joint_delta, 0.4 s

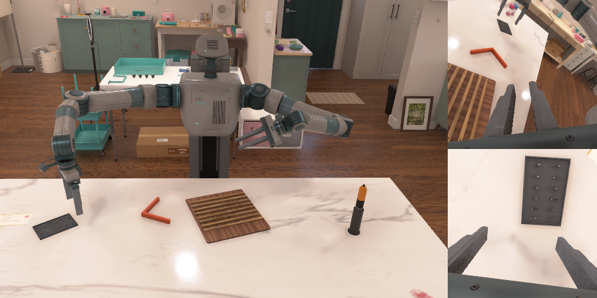R joints 104 58 -111 73 -79 83 71, 655 -541 865, 0 1 -100, -85 -53 0, 118. L joints 62 65 -50 129 -55 52 9, 449 120 1028, -1 -91 -42, -70 -29 65, 24. Torso joints 594. Base. Camera 1974 -41 1775, -89 5 -45, 5 100 3

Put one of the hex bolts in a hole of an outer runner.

R497481489330521518324500 L503499501500502502502500 T497 B500500500
